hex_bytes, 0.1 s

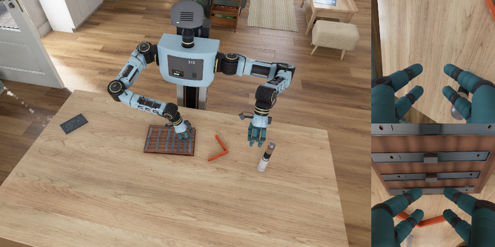R 7 1094 813, 41 91 -2, 9 -2 100, 29, tips 18 -23 131, 19 22 131, -19 23 131, -19 -22 131. L 306 880 621, -10 89 -45, 6 46 89, 28, tips 19 22 131, 19 -22 131, -19 -22 131, -19 22 131. Base. Camera 1166, 0 77 64, 100 1 0

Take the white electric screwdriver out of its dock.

7CC8757E67AE7A08F9BD3800800800800800800800800800800800800800800800800800800BEA800800800800800800800800800800800800800800800
